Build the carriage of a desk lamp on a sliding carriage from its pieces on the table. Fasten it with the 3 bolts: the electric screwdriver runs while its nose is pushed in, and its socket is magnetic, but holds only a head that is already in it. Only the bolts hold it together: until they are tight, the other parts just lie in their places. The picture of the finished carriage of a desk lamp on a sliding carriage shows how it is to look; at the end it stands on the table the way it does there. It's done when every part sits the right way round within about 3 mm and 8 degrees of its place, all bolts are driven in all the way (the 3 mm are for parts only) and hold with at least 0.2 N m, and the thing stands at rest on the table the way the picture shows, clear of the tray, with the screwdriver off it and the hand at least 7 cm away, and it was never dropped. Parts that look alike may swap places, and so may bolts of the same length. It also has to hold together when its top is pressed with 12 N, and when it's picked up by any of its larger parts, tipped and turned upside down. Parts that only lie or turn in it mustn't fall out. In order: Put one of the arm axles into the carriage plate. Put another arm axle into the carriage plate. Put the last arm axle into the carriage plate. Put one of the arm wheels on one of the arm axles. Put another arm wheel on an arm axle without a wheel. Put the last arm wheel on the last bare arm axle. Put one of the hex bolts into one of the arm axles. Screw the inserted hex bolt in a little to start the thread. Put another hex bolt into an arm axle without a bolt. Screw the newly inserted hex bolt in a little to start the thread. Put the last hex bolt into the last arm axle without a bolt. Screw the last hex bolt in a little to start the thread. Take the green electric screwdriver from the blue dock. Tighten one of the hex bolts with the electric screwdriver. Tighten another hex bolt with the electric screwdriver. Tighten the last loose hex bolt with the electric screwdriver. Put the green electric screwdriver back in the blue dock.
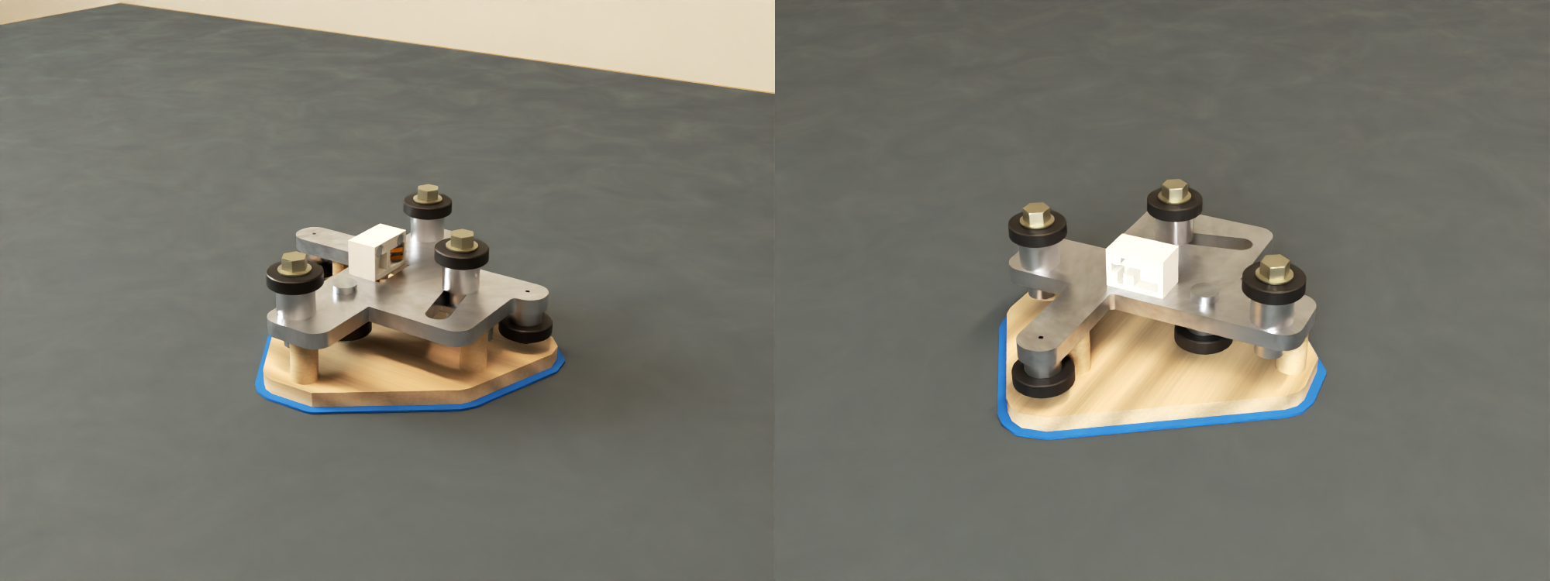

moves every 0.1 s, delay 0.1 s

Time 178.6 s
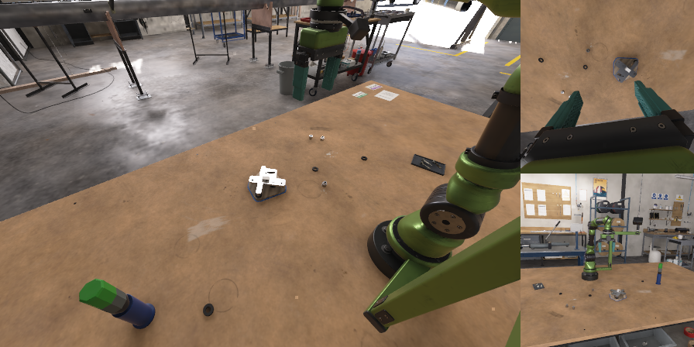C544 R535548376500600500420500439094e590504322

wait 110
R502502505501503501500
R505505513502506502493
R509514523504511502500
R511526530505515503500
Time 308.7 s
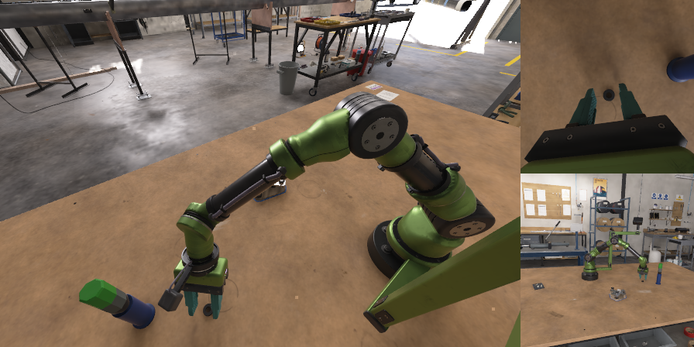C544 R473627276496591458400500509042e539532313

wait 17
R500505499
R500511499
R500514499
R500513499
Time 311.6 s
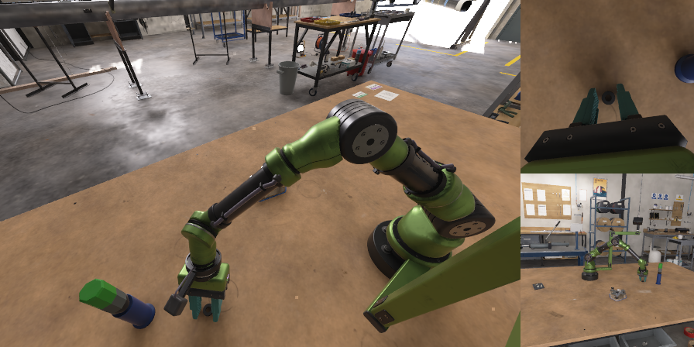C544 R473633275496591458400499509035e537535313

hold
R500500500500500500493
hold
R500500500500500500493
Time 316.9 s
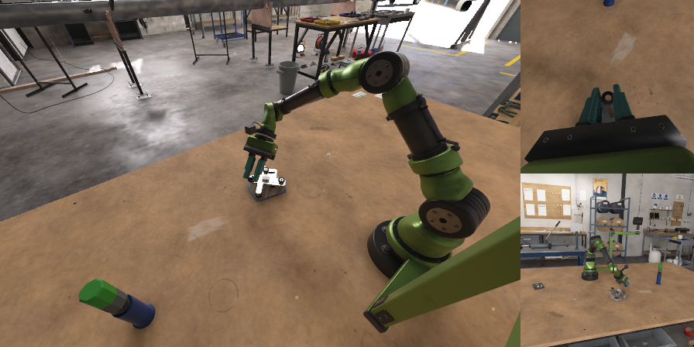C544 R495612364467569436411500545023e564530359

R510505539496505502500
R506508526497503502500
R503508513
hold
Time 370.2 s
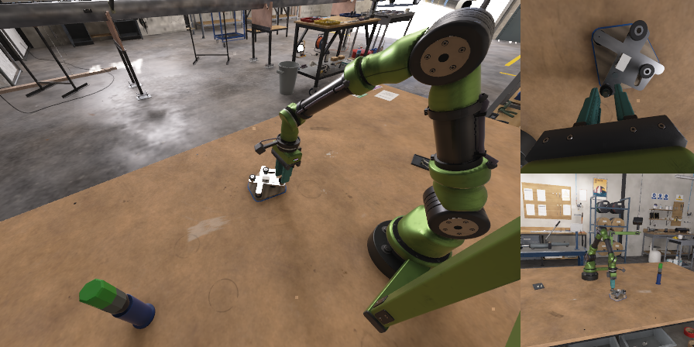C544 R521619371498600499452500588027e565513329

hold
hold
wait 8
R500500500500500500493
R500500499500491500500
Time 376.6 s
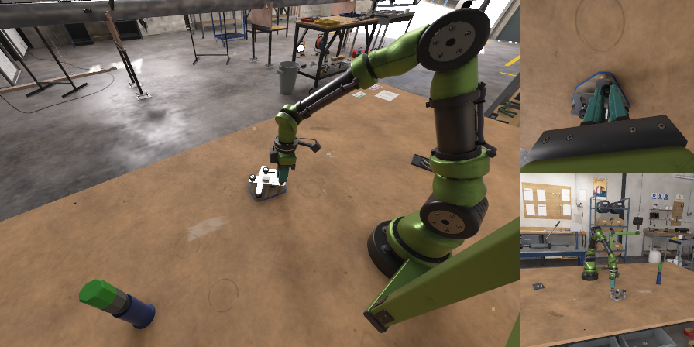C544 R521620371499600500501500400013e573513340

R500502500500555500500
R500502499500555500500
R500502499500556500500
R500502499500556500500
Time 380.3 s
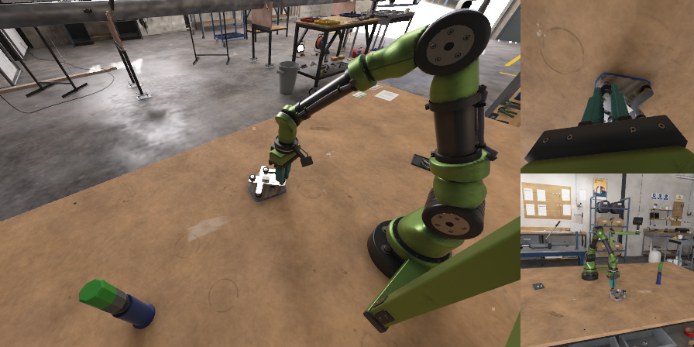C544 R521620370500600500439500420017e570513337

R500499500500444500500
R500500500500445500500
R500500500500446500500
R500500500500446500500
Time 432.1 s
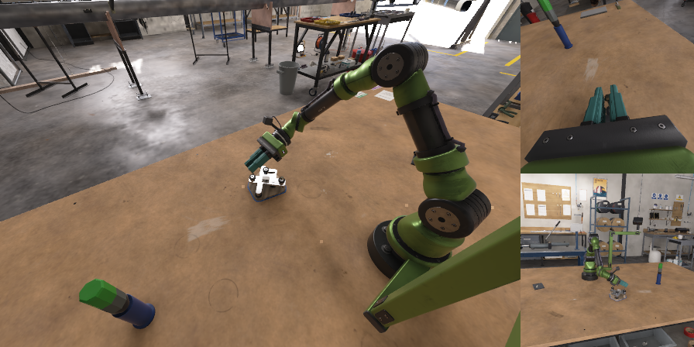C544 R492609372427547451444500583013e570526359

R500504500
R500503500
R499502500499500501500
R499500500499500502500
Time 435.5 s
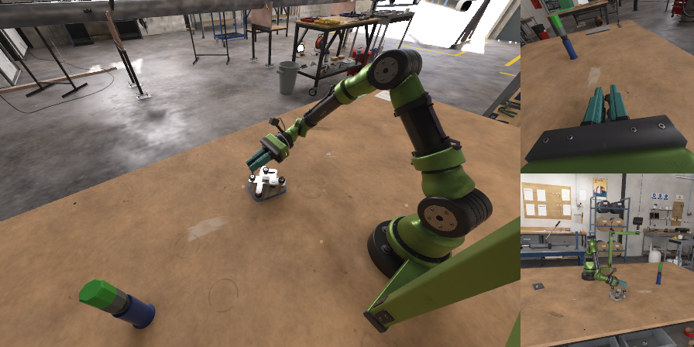C544 R493608372423536448444500583013e572529363

R498503498505500493500
R499505499
R500505500
R500505500500500500500
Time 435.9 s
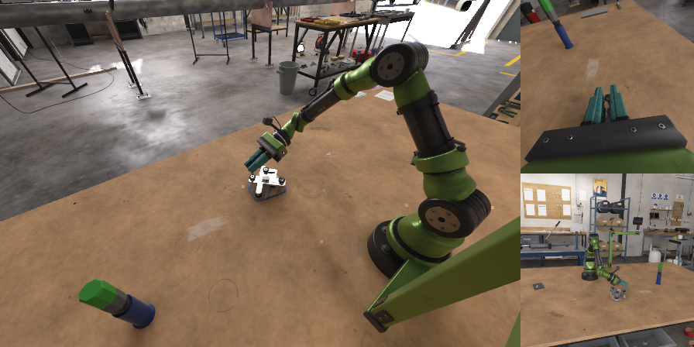C544 R492609371427547450444500583013e570526359

R500504500
R500503500499500501500
R500501500499500502500
R500500500499500502500
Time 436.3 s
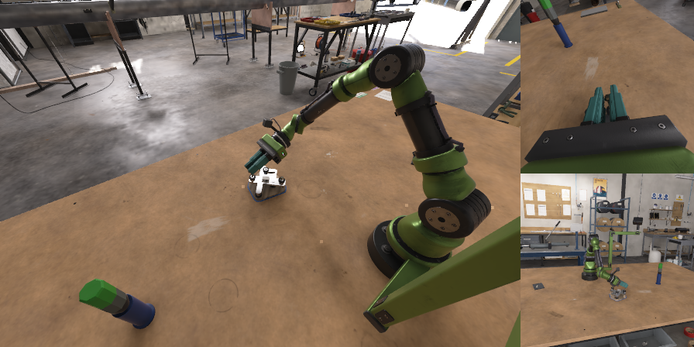C544 R492611371427547450444500583013e569527360

R500500500499500501500
R500500500499500501500
R500500500499500502500
hold
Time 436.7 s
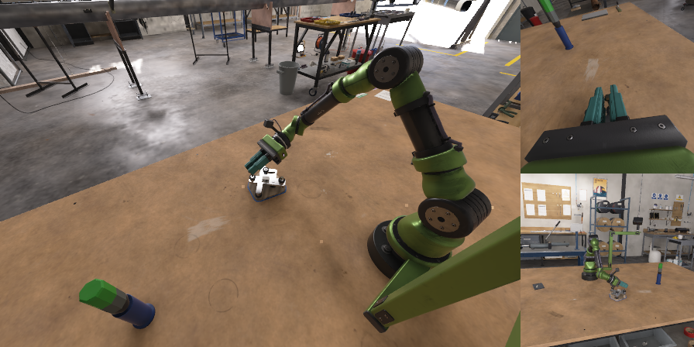C544 R492611371426545450444500583013e570528361

R500499500499500501500
R499499500499500501500
R500499500498500503500
R502499501496500507500
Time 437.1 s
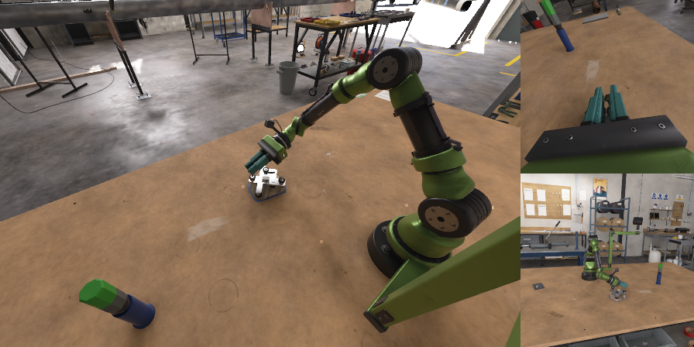C544 R492611371425542449444500583013e570529361

R503499502493500510500
R505499504490500514500
R505500504490500515500
R504501503493500512500
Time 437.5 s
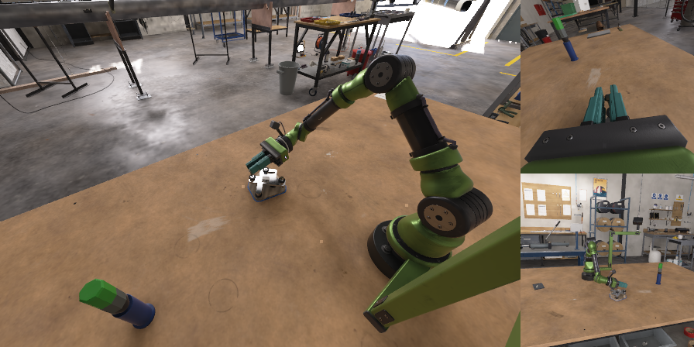C544 R493610372420526446444500583013e573535368

R502501502496500506500
R501501501498500502500
hold
hold
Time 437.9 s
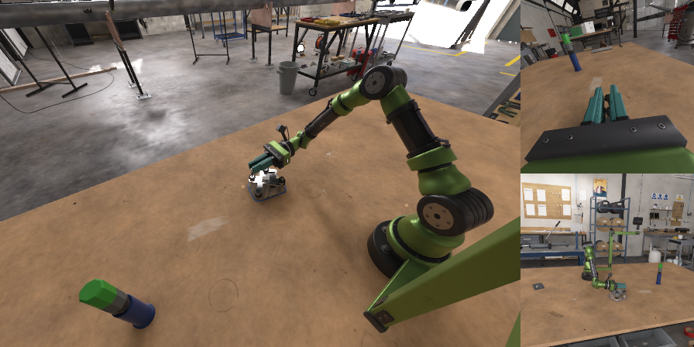C544 R494610373418513444444500583013e575541373

hold
hold
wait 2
R501503500
R502508501
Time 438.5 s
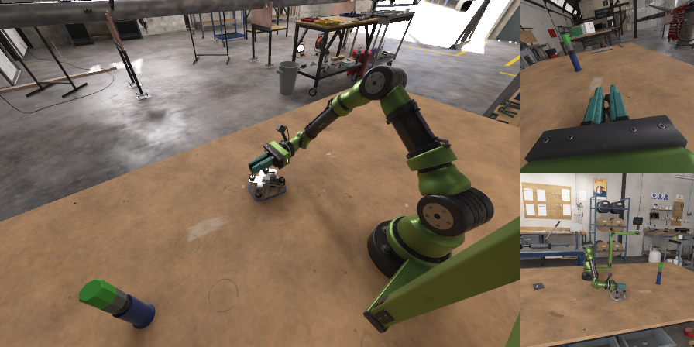C544 R494611373418513444444500583013e575541373

R502511502
R501509501
R500507500
R500507500
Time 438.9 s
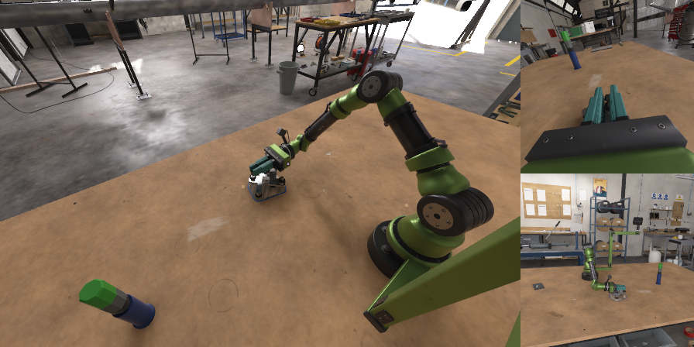C544 R495614374418513444444500583013e575543375

R500506500
R500504500
R500502500
R501502501
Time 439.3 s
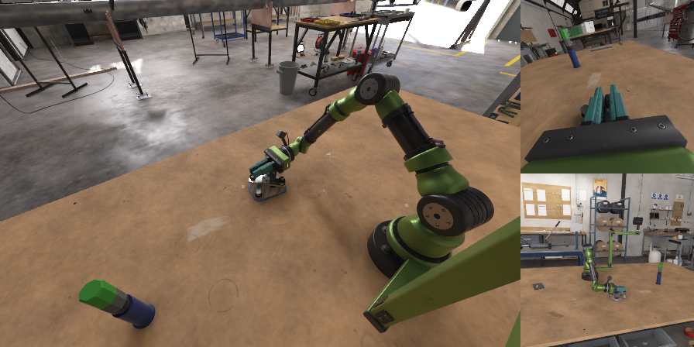C544 R495616374418512444444500583013e574545376

R500502501
R499502500
R499502499
hold
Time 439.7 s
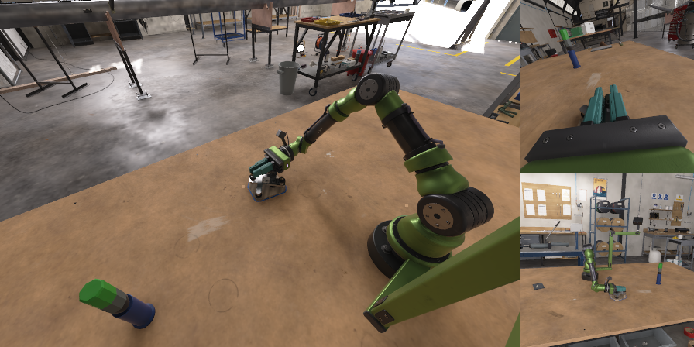C544 R494616374418512444444500583013e574545376

R500502498
R501502498
R502502498
hold
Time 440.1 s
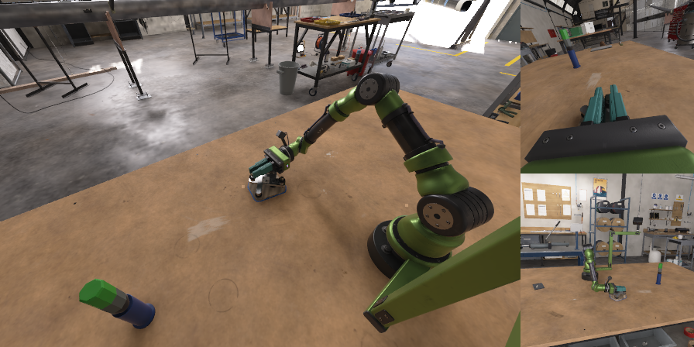C544 R494616373418512444444500583013e574545376

R502502501
hold
hold
R501502501
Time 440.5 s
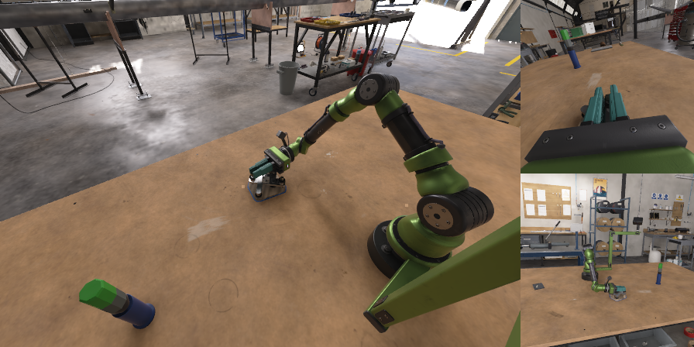C544 R495616373418512444444500583013e574545376

hold
hold
hold
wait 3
R501502501501500499515
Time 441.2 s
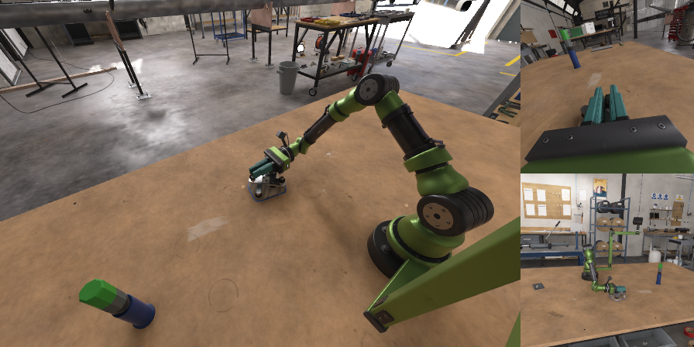C544 R494616373418512444444500583013e574545376

R501502501501500499513
hold
hold
hold
hold
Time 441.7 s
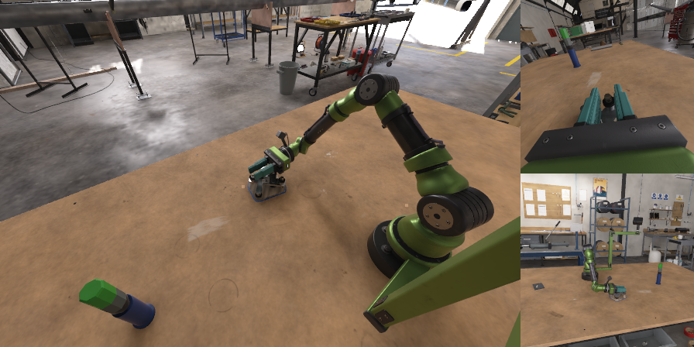C544 R495617373418513444444500583026e574545376

R500499500501500499500
R500499500504500494500
R500499499508500487500
R500499499513500480500
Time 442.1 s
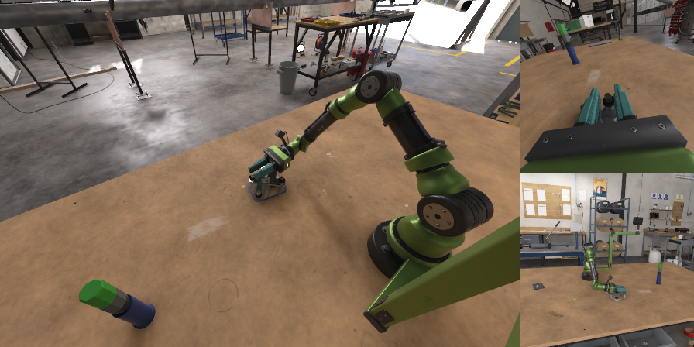C544 R495617374419520445444500583026e573543374

R500499500516500475500
R500500501518500473500
R501501501518500473500
R501502501518500473500
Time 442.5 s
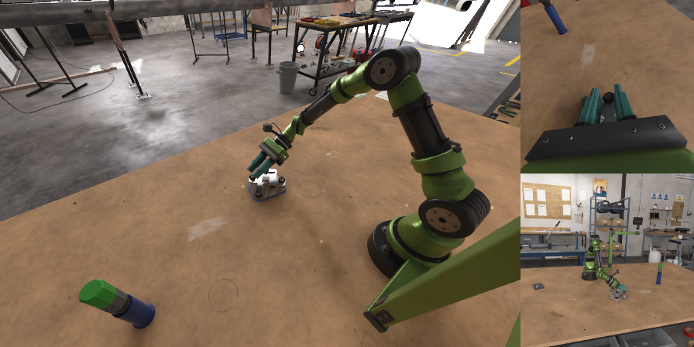C544 R495617373434560455444500583026e568528359

R500502501518500472500
R500503501518500472500
R500504501518500473500
R500504500518500473500
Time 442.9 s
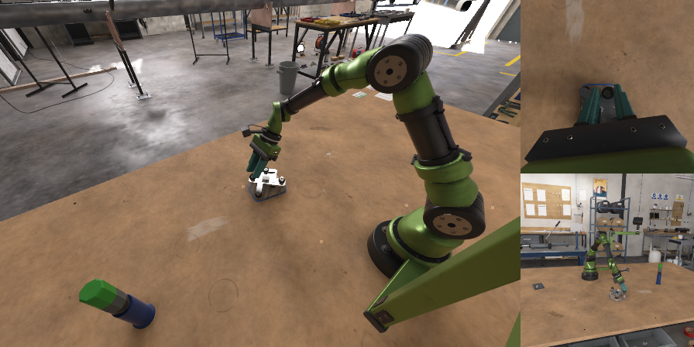C544 R495618374465590475443500582026e560522343

R500504500517500475500
R501503500514501480500
R501502501509501487500
R500501501505500493500
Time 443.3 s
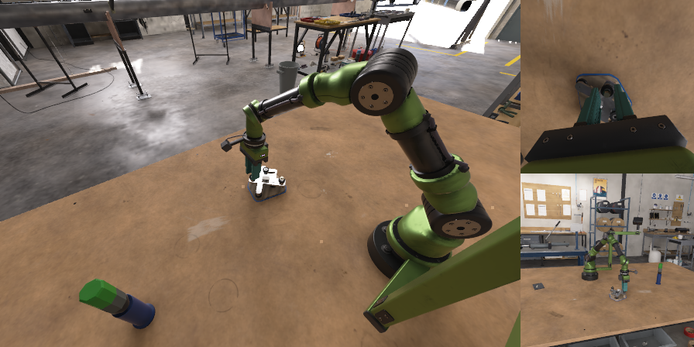C544 R495619374496600498444500583026e549525330

R500501500
hold
hold
hold
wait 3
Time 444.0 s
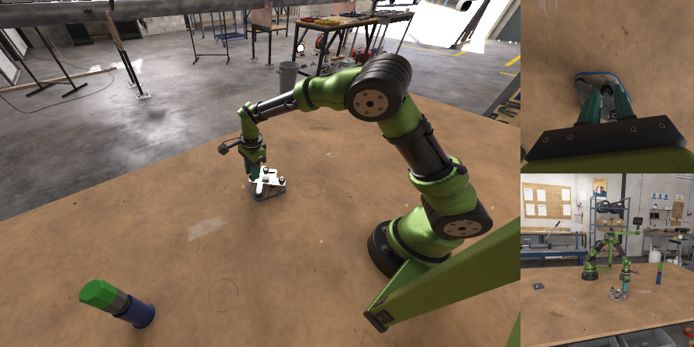C544 R495619374500600500443500583026e547526328

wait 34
R500500500500498500493
R500501500499488500500
R499501500499475500500
R500500500500462500504
R500499500500452500504
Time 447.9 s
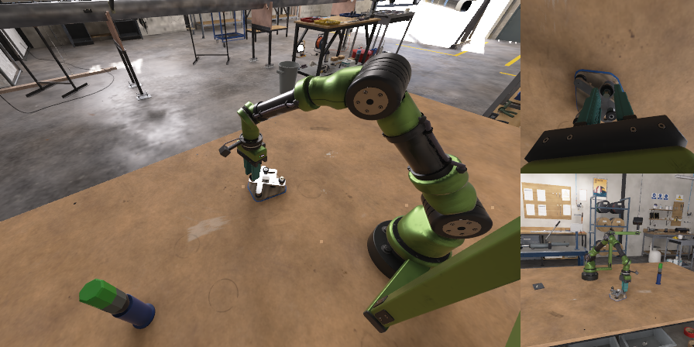C544 R495620374500600499429501571024e547526330

R500500500500447500506
R500500500500446500500
R500500500500445500500
R500500500500445500500
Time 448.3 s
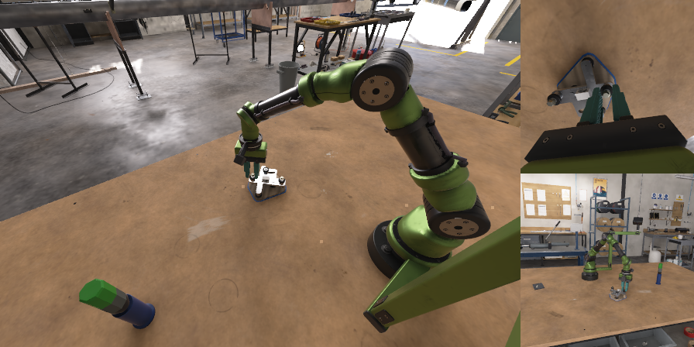C544 R495620374500600500400500503020e550525334

R500500500500445500500
R500500500500445500500
R500500500500445500500
R500500500500446500500
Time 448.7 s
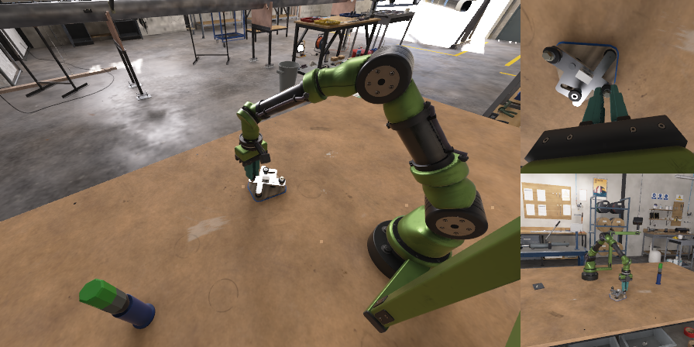C544 R495620374500600500430500429015e554524339

R500500500500446500500
R500500500500445500500
R500500500500445500500
R500500500500445499500
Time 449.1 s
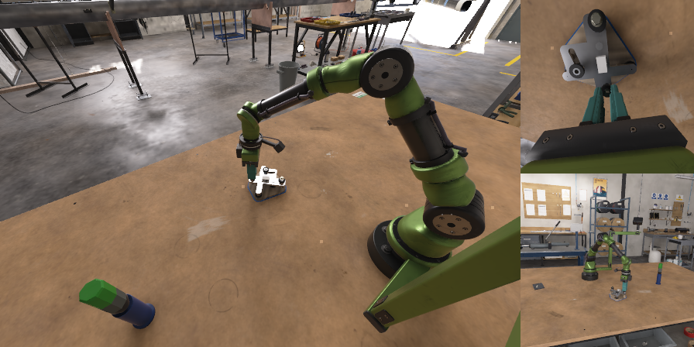C544 R495619374499600500504500400015e556524344

R500500500500446499500
R500500500500449500500
R500501500500459500500
R500501500500471500500
